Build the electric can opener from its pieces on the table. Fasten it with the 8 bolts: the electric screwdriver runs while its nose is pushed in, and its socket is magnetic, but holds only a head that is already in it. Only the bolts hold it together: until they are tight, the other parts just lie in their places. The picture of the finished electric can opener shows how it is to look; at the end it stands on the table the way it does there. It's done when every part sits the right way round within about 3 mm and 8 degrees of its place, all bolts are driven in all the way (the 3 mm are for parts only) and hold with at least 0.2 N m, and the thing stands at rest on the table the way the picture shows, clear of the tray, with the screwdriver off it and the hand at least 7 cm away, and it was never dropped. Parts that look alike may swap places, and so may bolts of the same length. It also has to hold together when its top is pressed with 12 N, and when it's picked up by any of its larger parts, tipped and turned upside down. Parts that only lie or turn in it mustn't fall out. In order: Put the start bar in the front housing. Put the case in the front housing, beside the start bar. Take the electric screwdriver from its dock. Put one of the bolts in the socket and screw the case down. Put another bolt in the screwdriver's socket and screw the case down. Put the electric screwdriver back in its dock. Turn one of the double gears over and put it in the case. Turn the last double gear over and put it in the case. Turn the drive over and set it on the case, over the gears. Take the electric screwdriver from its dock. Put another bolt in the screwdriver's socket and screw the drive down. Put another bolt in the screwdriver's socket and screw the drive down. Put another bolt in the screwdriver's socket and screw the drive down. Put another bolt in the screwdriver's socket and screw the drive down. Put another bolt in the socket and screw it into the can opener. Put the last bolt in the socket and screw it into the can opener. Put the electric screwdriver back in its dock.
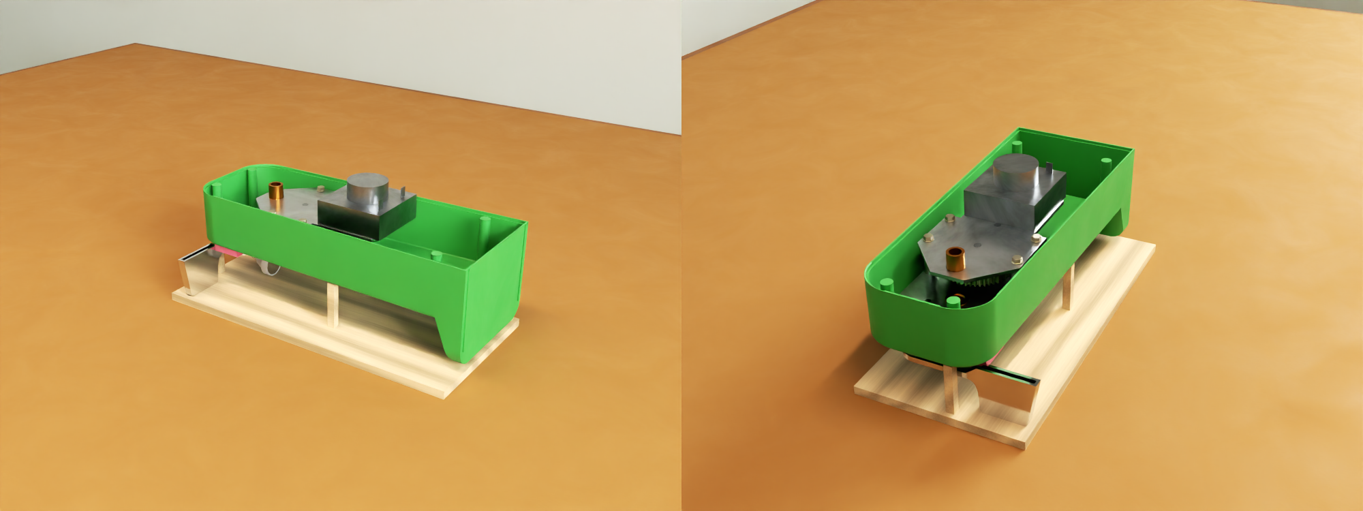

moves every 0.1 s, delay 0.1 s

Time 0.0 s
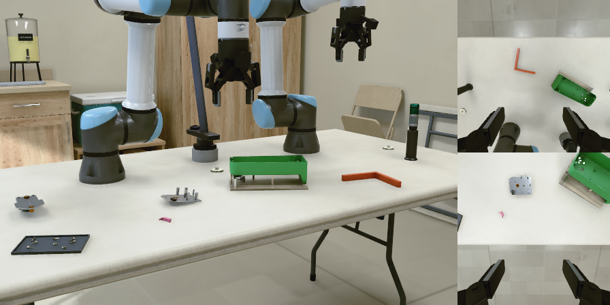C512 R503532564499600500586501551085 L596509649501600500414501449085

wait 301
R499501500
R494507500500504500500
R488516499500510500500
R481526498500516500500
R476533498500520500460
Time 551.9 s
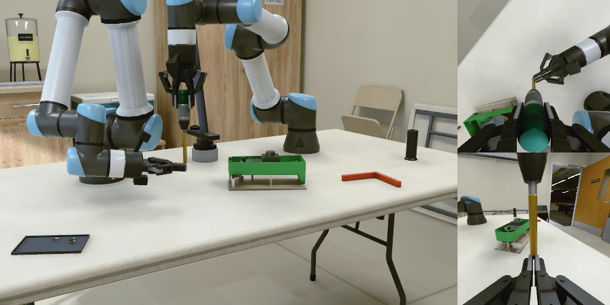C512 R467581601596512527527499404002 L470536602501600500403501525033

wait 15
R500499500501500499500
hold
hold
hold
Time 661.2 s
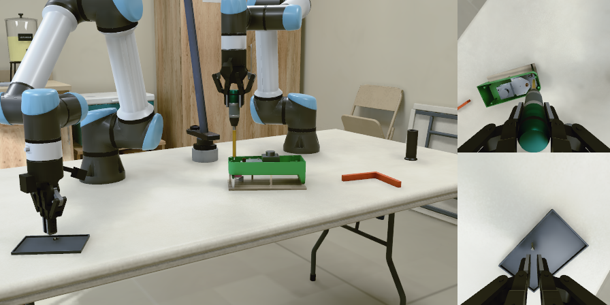C512 R398595523499600500572501430010 L505539638501600500403501525033

hold
hold
hold
hold
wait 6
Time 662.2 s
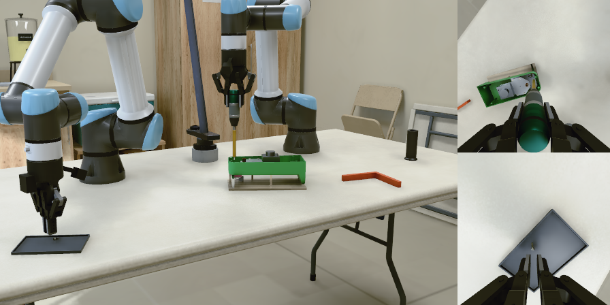C512 R398595523499600500572501430010 L505539638501600500403501525033

hold
hold
hold
hold
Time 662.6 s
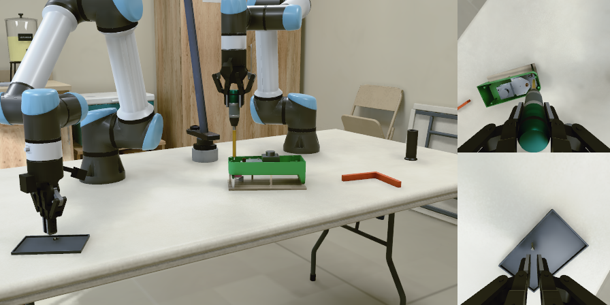C512 R398595523499600500572501430010 L505539638501600500403501525033

hold
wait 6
L500500500
R500495496500495500500 L500505499
R500490492500490500500 L500511499
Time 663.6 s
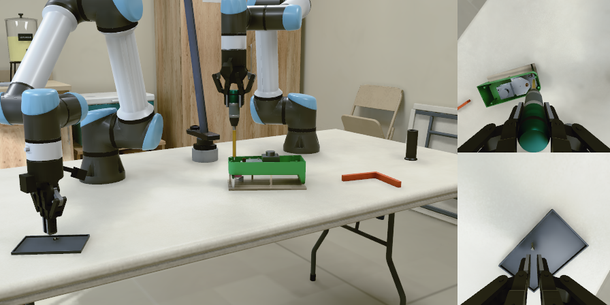C512 R398595522500600501572501431010 L505540638501600500403501525033

R500486490500487500500 L500514500
R500484488500485500500 L500513500
R500483487500484500500 L500510500
R499483488500484500500 L500507500
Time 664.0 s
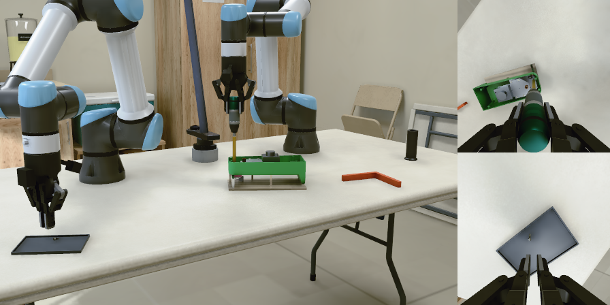C512 R398589518499600500585501447010 L505546638501600500403501525033

R499483488500484500500 L500503500
R500484488500485500500 L500502500
R500487490500487500500 L500501500
R500490493500490500500 L500502500
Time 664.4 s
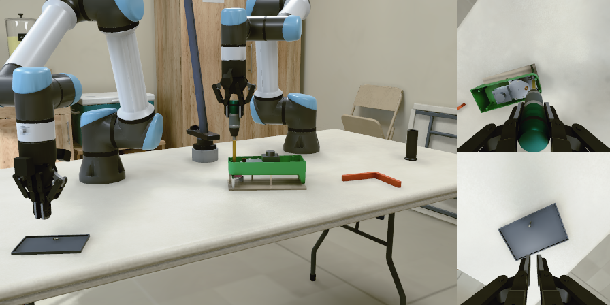C512 R398581512499600500595501469010 L505548638501600500403501525033

R500494496
hold
R500500500500500500500
hold
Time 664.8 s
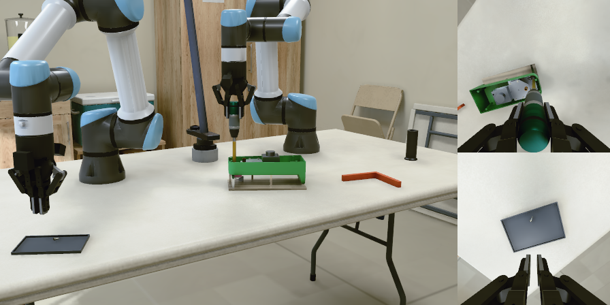C512 R398579511499600500597501475010 L505548638501600500403501525033

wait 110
R500500500500500500497
R500501501500495500500 L500500500
R500503502500487500500 L500503500
R500504504500478500500 L500504500
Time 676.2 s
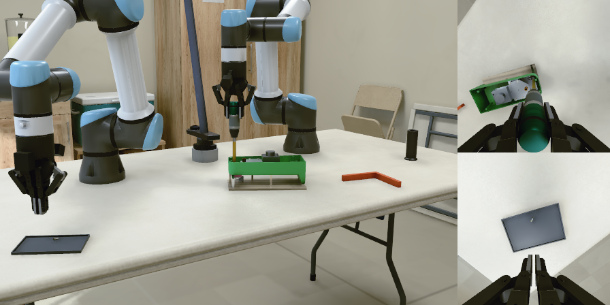C512 R398580511499600500599501484004 L505549638501600500403501525033

R501506505500470500500 L500504500
R501506506500466500500 L500505500
R501507507500464500500 L500507500
R502507507500464500500
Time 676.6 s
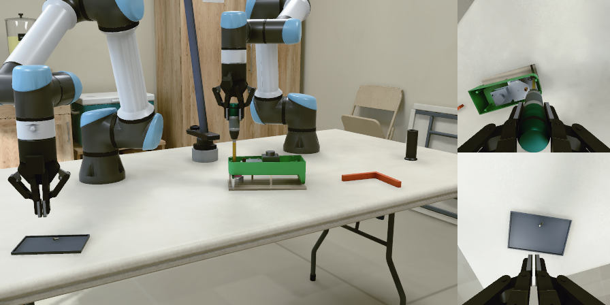C512 R399583514499600500594501533004 L505550638501600500403501525033

R502508507500464500500 L500505501
R501507507500463500500
R501507507500463500500
R501507507500463500500
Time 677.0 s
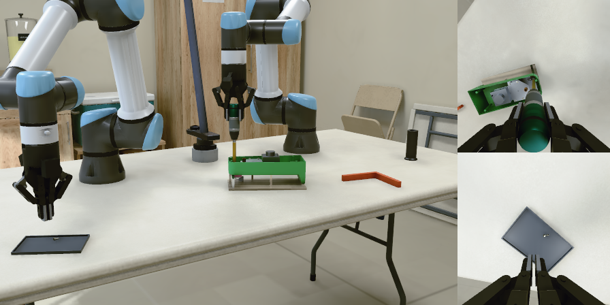C512 R399586517499600500563501578004 L505550638501600500403501525033

R501507508500463500500
R501507508500463500500
R501507506500464500500 L500505500
R501507506500464500500
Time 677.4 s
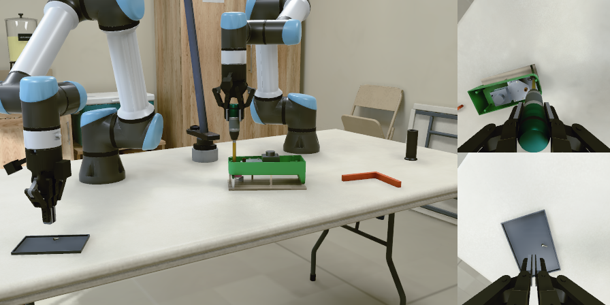C512 R400589520500600500511500599004 L505550638501600500403501525033

R501507507500464500500
R501506507500463500500
R501507507500463500500 L500505500
R501506506500464500500
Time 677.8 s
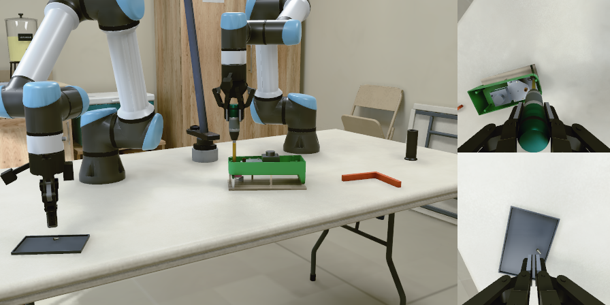C512 R400592523500600500456500590004 L505550638501600500403501525033

R501506506500467500500
R501505505500473500500
R501504504500480500500
R501502502500488500500
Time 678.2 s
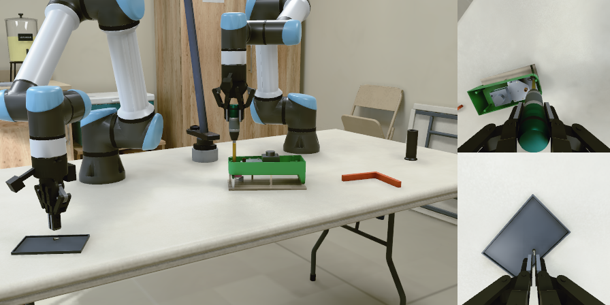C512 R401594526500600500424500564004 L505550637501600500403501525033

R500501501
hold
L500505500
hold
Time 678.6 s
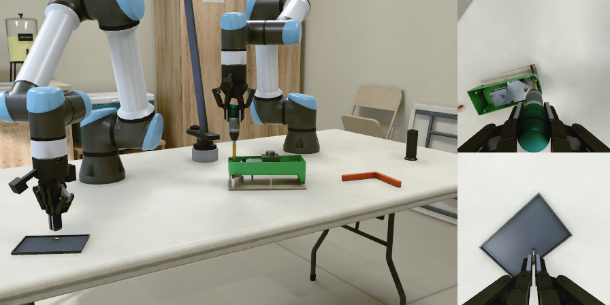C512 R401594526500600500421500561004 L505551637501600500403501525033

hold
hold
L500505500
hold
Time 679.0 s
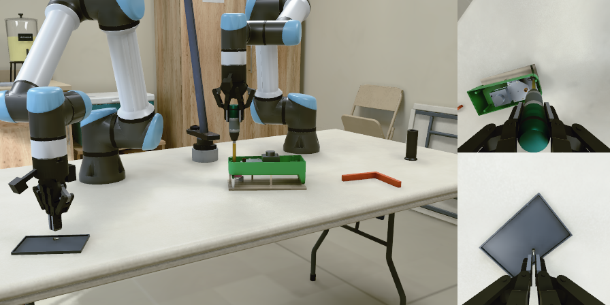C512 R401594526500600500421500562004 L505551637501600500403501525033

hold
hold
hold
hold
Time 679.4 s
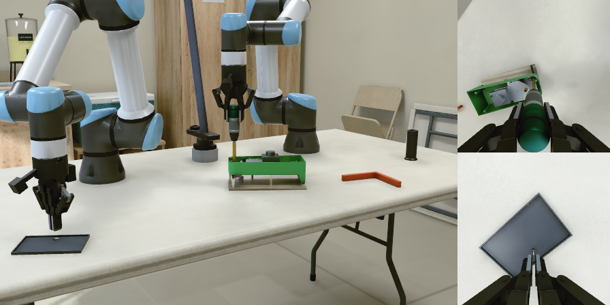C512 R401594526500600500421500562004 L505551637501600500403501525033

hold
hold
hold
hold
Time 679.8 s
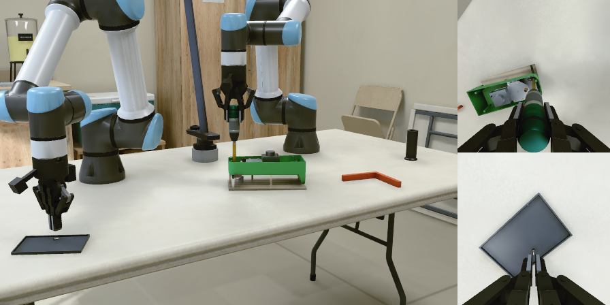C512 R401594526500600500421500562004 L505551637501600500403501525033

hold
L500502501
L500498501
L500498501
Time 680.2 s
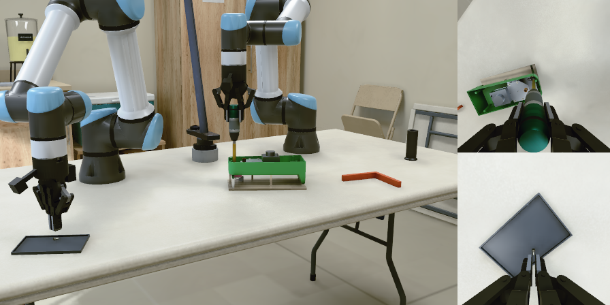C512 R401594526500600500421500562004 L505550637501600500403501525033

hold
L500500500
hold
hold
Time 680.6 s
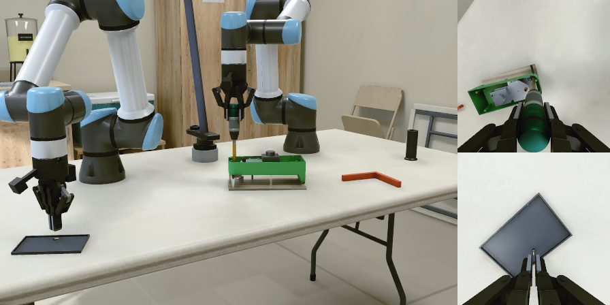C512 R401594526500600500421500562004 L505550638501600500403501525033

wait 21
R500501500
R501504501500499500500 L500499500
R501508501500498500500 L500498500
R501509501 L500497500
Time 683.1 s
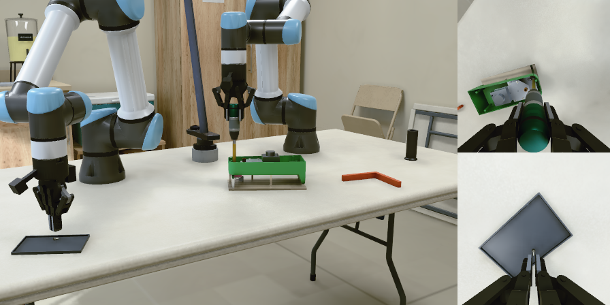C512 R401596526500600500421500561004 L505550638501600500403501525033

R500508500500499500500 L500495500
R500505499 L500493500
R500504500 L499492500
R500503500
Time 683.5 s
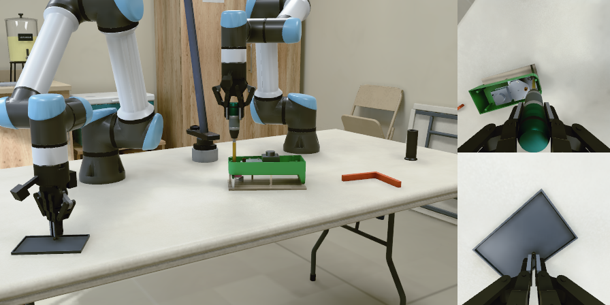C512 R401599526500600500420500560004 L505548638501600500403501525033

R500503500
hold
R500501500500500500497
R499501498
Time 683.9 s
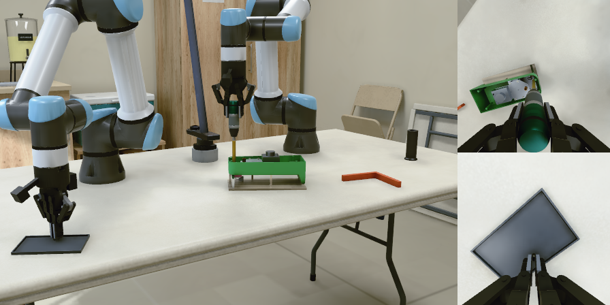C512 R401599526500600500420500560004 L505548638501600500403501525033

R499501497500500500505
R500502495
R501502493
R501501491
